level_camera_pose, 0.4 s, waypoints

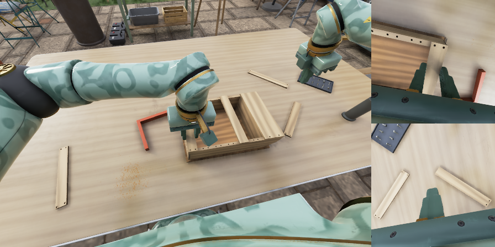R 441 330 411, 34 94 6, 18 0 -98, 0. L 14 367 198, 1 100 1, -99 1 -16, 27. Base. Head -12 57. Camera 458, 0 84 55, 100 0 0
R610582353534594506518500402000 L503592299501600501401501484027 B500500500 E500500

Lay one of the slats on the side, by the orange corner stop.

R610582353534594506517500401000 L503592299501600500402501483041
